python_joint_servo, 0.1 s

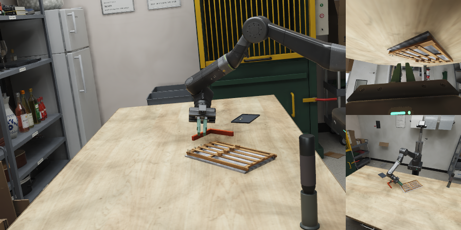R joints 19 75 44 55 87 49, 694 -67 835, 5 85 -53, -99 -3 -13, 11. Torso joints 479. Base. Camera 612 1558 1312, 11 -97 -24, -99 -9 -11
arm.servo_j([0.334, 1.311, 0.760, 0.955, 1.517, 0.850])
arm.gripper.move(0.011)
torso.move(0.479)
base.move(0.000, 0.000, 0.000)

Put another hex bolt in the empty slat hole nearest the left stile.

arm.servo_j([0.368, 1.250, 0.824, 0.871, 1.476, 0.722])
